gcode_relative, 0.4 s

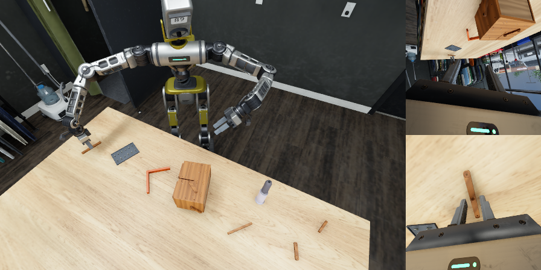R 380 -599 31, 1 0 -100, -74 -67 -1, 30. L 504 177 273, 24 -80 -55, 92 1 38, 56. Base. Camera 1120 113 1000, -62 0 -78, 4 100 -3

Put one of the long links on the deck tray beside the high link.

T1 G91 G1 X0.3 Y0.4 Z-14.5
